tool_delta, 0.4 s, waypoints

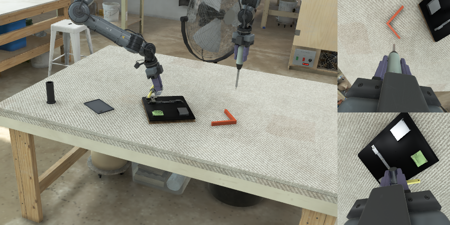R -7 775 1817, 33 94 1, -25 10 -96, 21. L 387 591 1809, 1 100 1, -80 0 60, 35. Base. Camera 1663, 3 45 89, 100 -6 0

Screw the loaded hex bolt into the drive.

R521508514488489549479 L500500499500500500466
